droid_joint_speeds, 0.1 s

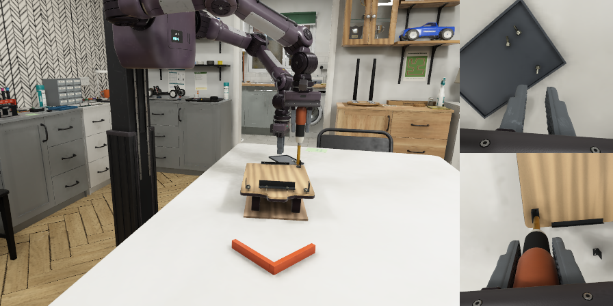R joints 96 -9 -124 54 -64 24 49, 562 30 206, 0 -1 -100, -95 -30 0, 34. L joints 70 54 -109 90 -55 -12 -53, 430 298 57, 0 0 -100, 3 -100 0, 20. Torso joints 834. Base. Camera 778 -1045 395, -39 89 -25, 92 40 1

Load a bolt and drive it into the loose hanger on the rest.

[0.00, 0.00, 0.00, 0.00, 0.00, 0.00, 0.00, 1.00, 0.00, 0.00, 0.00, 0.00, 0.00, 0.00, 0.00, 0.82, 0.000, 0.000, 0.000, 0.00]
